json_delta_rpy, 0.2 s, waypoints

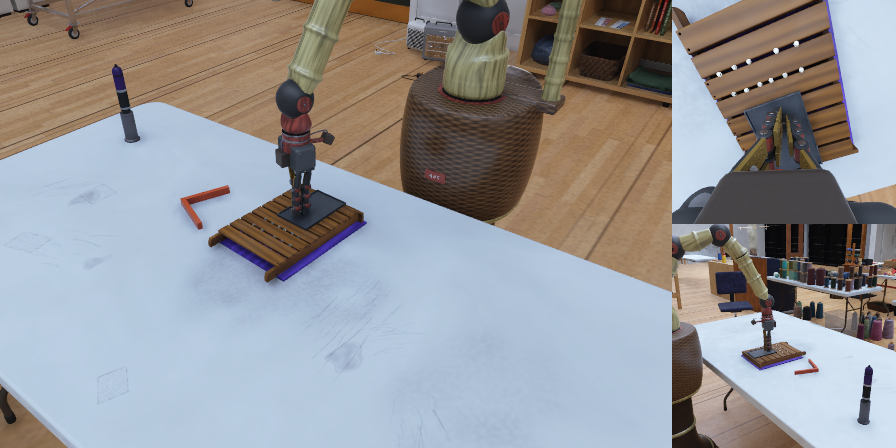R 545 -188 62, 1 0 -100, -37 -93 0, 6. Base. Camera 1427 565 828, -66 -48 -58, -59 81 0

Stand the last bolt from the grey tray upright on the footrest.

{"arm": {"position": {"x": 4.7, "y": -4.7, "z": 11.0}, "rotation": {"roll": 0.0, "pitch": 0.0, "yaw": -3.8}, "grip": 0.03}, "base": {"forward": 0.2, "left": 0.1, "turn_left": 0.0}}
